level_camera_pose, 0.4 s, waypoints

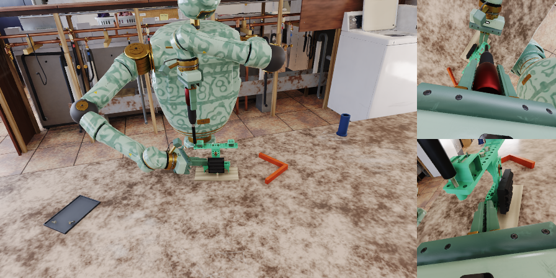R -45 582 857, 87 33 36, 38 0 -93, 3. L -74 347 862, 1 100 -1, -38 1 93, 36. Base. Camera 1392, -2 49 87, 100 5 0
R489645464587533536538500407003 L481587465501600499462501593036 B500500500

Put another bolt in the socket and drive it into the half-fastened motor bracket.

R489646464587534536538500407007 L481588465500600500462500592000
